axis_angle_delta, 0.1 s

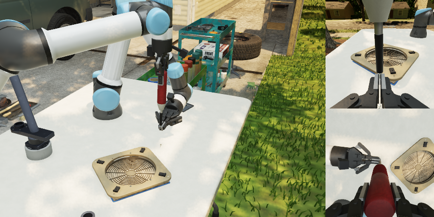R 433 246 312, 2 -1 -100, 15 -99 1, 35. L 431 265 94, 0 -98 -17, -100 0 0, 2. Camera 871 -792 732, -35 83 -44, 92 39 1

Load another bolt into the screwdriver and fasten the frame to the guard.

right position: -0.1 0.1 -0.1; rotation: 0.00 0.00 1.00 12.0; gripper: 2.6
left position: 0.0 0.0 0.1; rotation: -0.99 -0.08 -0.12 0.2; gripper: 0.0
